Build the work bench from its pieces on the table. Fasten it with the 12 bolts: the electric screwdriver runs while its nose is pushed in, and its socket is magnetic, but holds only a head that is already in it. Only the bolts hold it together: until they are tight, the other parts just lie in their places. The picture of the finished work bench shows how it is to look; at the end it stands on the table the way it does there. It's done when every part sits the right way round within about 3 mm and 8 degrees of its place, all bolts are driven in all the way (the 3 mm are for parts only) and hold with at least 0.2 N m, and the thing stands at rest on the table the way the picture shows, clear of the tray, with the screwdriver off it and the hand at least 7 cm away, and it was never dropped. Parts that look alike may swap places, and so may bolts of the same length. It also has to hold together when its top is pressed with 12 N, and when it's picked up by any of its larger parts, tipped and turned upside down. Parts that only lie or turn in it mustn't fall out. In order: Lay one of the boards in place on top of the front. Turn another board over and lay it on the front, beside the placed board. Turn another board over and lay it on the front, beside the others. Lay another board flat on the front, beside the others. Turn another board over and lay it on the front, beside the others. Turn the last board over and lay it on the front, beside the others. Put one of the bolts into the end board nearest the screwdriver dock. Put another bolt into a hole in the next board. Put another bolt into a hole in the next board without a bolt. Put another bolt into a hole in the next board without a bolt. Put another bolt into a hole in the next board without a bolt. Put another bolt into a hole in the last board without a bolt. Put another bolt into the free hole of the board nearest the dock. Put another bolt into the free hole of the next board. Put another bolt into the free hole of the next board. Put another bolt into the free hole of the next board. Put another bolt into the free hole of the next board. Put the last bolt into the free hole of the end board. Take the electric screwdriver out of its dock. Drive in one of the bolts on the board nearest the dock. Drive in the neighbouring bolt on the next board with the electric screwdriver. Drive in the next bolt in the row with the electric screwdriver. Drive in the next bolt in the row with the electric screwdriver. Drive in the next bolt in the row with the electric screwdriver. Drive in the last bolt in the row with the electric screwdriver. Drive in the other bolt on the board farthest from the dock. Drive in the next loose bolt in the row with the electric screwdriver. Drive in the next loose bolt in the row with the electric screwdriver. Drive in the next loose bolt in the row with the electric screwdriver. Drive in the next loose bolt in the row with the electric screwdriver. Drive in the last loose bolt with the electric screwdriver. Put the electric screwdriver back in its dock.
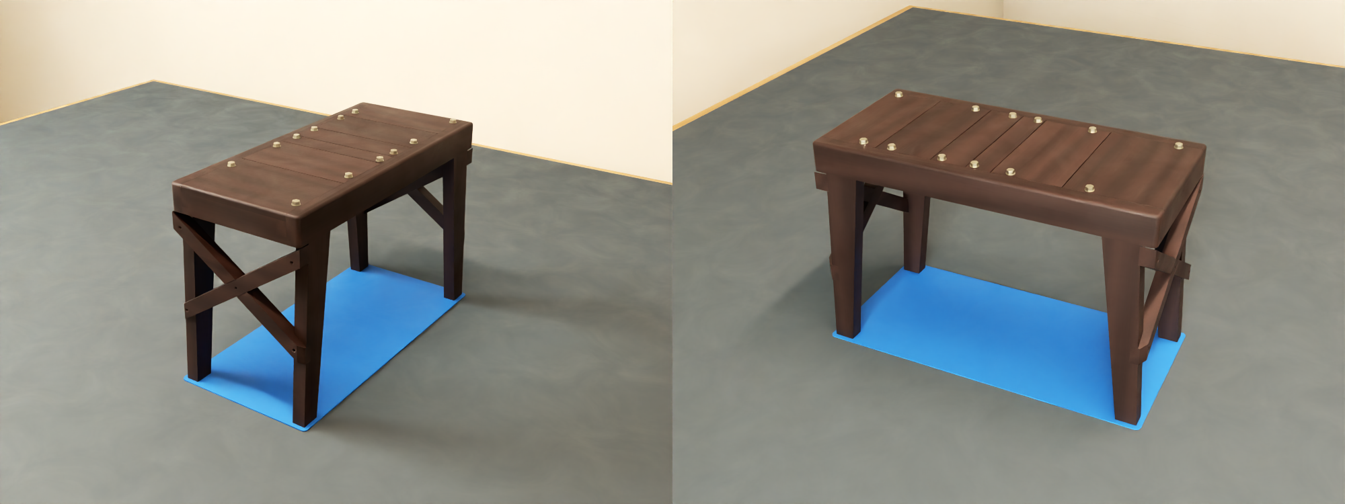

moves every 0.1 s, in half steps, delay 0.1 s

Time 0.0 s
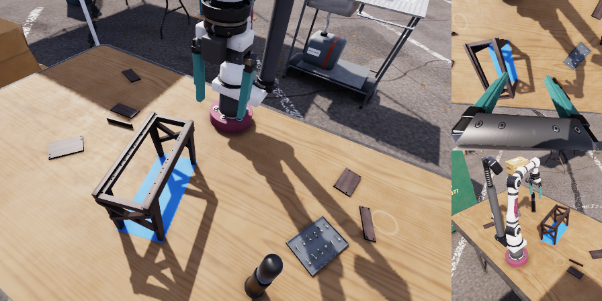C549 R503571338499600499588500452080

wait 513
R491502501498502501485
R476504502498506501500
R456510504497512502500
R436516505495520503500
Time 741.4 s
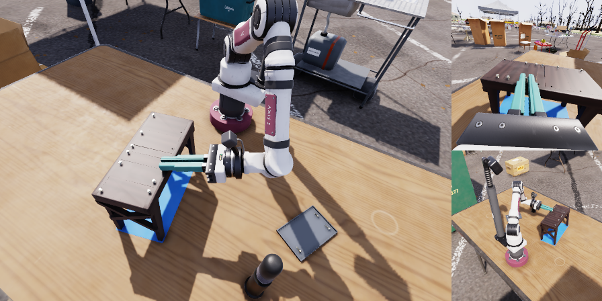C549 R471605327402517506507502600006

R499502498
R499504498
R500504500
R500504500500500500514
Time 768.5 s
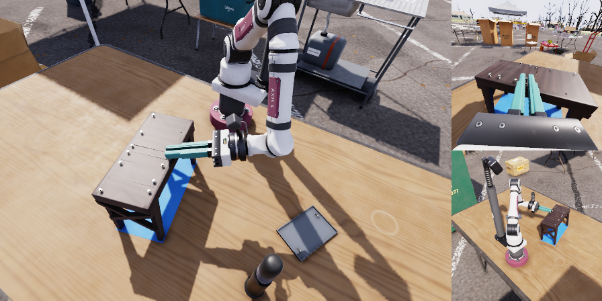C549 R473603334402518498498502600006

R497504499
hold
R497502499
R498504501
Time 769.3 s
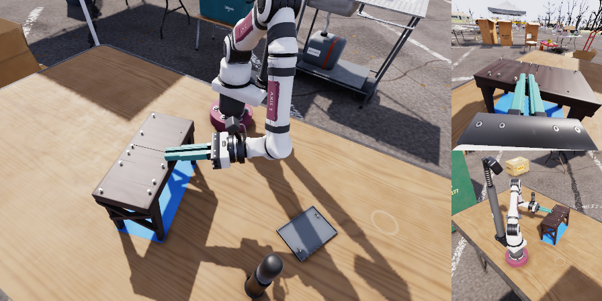C549 R473605334402518498498502600006

hold
hold
hold
hold
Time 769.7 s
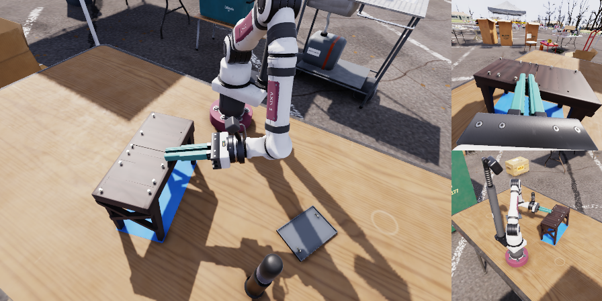C549 R473605334402518498498502600006

hold
hold
R500502500
R500504500
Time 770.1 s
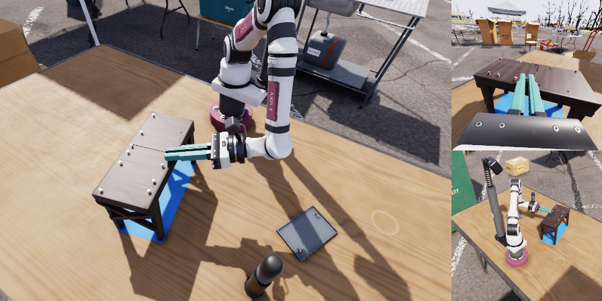C549 R473605334402518498498502600006

R500504500
R500504500500500500515
R500502500500500500505
hold
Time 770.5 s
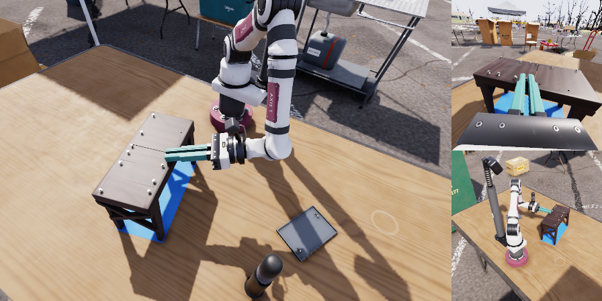C549 R473606334402518498498503600018

R500500500500500500493
hold
hold
R500500500500500500497
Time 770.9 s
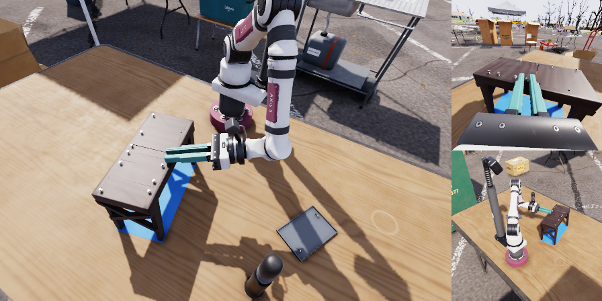C549 R473606334402518498498503600014

hold
hold
hold
hold
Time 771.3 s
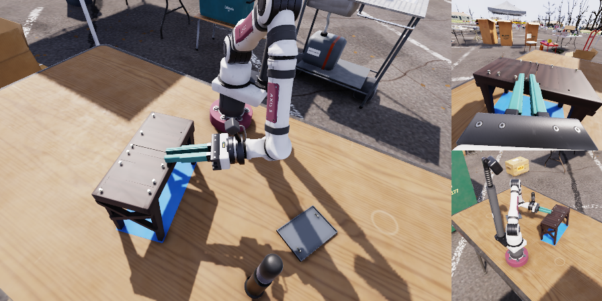C549 R473606334402518498498503600011

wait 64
R503498501
R507492500497500499500
R511486498492502498500
R515480494480506493500
R521480488465510488500
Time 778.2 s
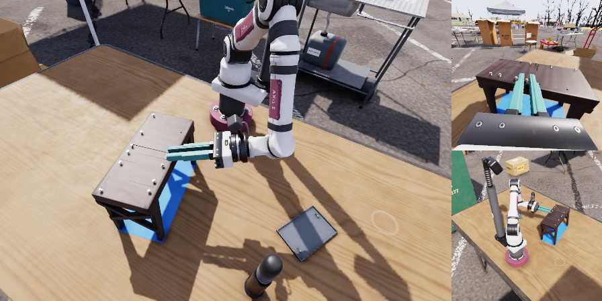C549 R475603333402520498500510599011

R528486484451514482500
R534494478442518480500
R537502476440520479500
R537508476439522478500
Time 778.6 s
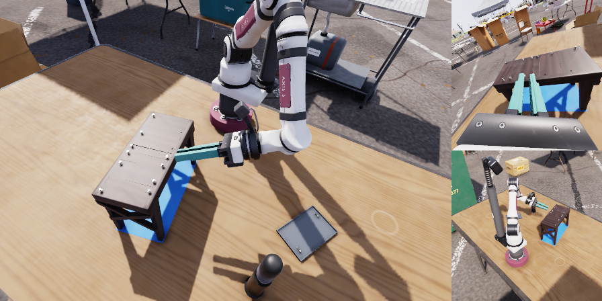C549 R482601329406534500517548586011

R540512477440524477500
R544516477442526476500
R546518476444528475500
R549518477446530474500
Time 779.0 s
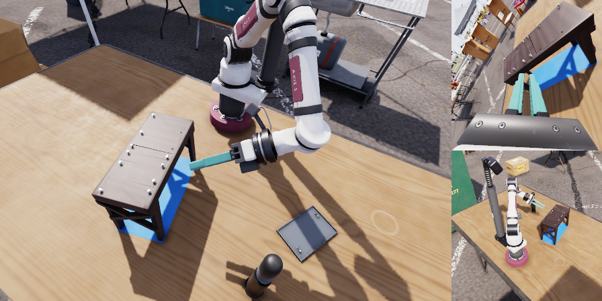C549 R492604324413550499543575551011

R552520477447532475500
R552522477448536474500
R553526479450538473500
R554528481452540472500
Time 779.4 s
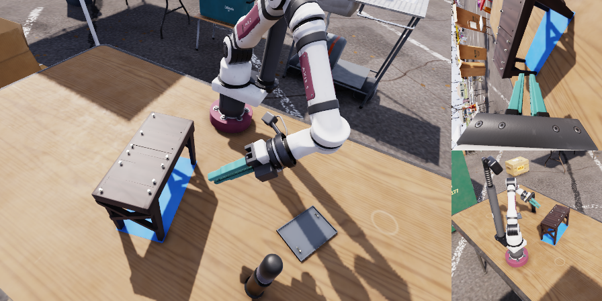C549 R502608320423563499563577511011

R556530482454540471500
R558530485455542470500
R560530489460546470500
R562532492463550471500
